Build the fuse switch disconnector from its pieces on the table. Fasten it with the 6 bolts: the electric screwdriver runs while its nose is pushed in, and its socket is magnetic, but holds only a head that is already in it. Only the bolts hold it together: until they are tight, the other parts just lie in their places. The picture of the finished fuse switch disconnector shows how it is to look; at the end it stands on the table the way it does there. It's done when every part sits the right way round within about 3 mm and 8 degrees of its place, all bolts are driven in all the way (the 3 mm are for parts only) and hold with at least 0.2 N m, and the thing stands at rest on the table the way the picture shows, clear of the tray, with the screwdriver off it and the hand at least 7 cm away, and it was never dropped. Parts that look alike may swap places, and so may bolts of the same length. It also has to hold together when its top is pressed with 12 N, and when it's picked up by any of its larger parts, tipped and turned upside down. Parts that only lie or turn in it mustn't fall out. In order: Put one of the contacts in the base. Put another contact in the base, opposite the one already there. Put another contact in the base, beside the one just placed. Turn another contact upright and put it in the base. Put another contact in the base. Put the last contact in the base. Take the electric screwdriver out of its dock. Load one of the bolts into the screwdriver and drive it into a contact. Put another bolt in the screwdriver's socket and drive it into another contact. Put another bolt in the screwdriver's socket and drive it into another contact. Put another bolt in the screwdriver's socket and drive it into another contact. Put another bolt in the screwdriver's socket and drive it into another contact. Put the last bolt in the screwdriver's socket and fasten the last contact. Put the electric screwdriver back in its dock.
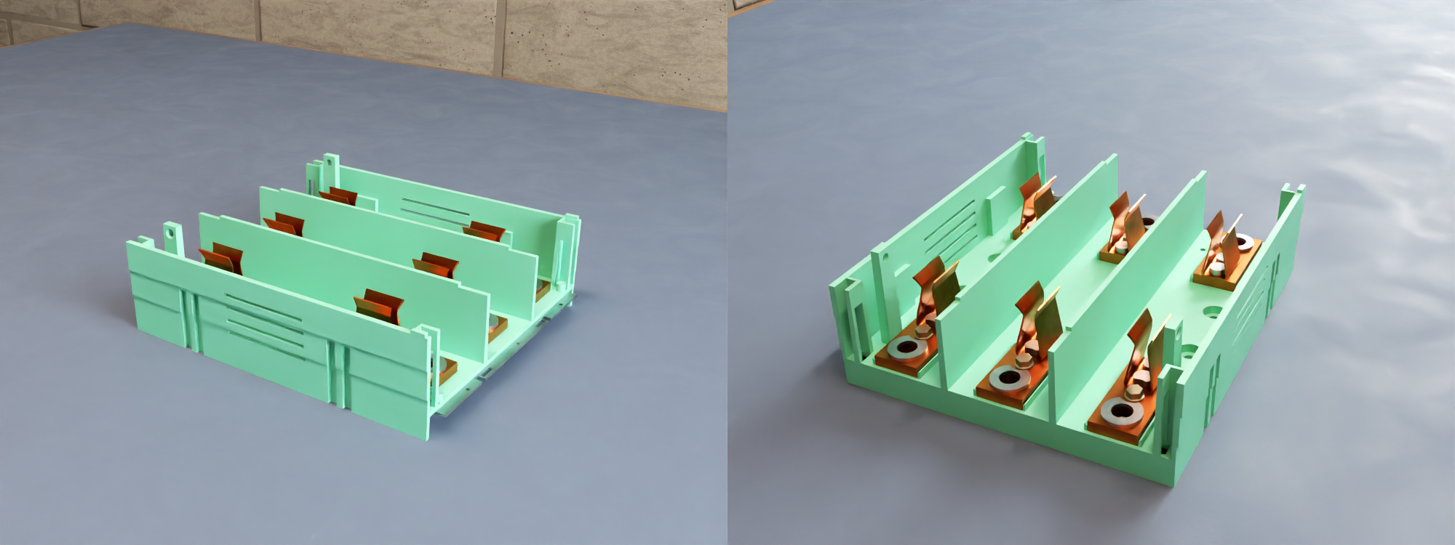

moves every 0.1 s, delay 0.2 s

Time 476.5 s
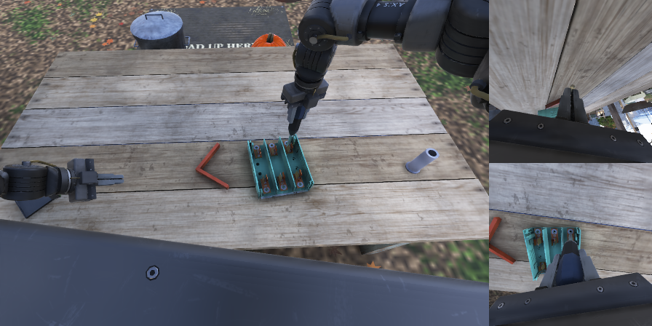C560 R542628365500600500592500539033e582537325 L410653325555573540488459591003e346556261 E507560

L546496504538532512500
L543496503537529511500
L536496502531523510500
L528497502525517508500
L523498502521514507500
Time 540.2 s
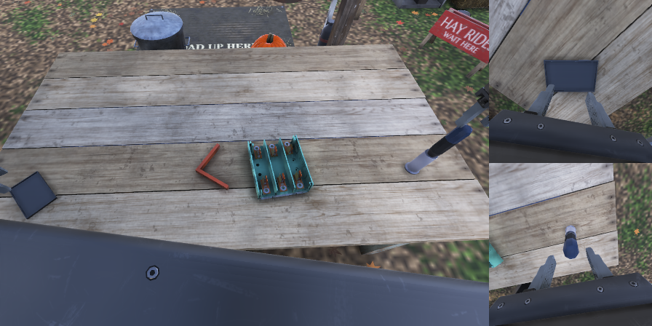C560 R651611346501600500600499504058e643528287 L326647319500600500558500418060e348560267 E507560

hold
hold
hold
hold
hold
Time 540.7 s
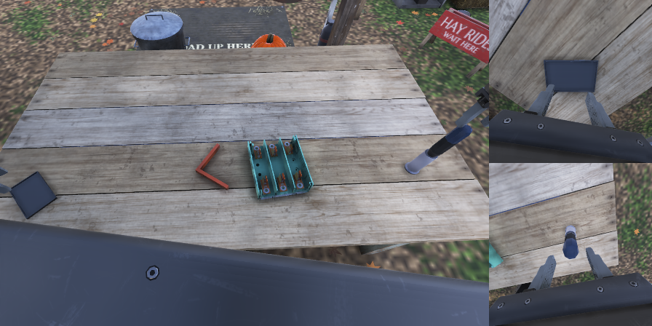C560 R651611346501600500600499504058e643528287 L326647319500600500558500418060e348560267 E507560

hold
hold
hold
hold
hold
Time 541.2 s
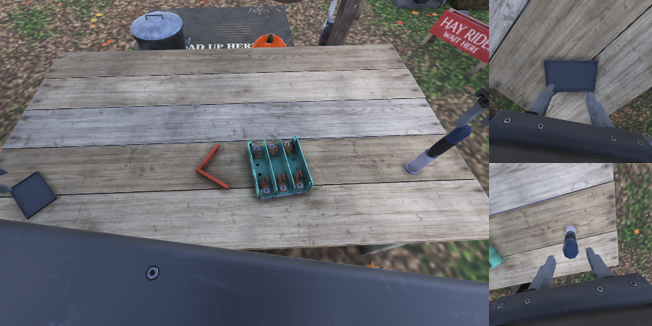C560 R651611346501600500600499504058e643528287 L326647319500600500558500418060e348560267 E507560

done
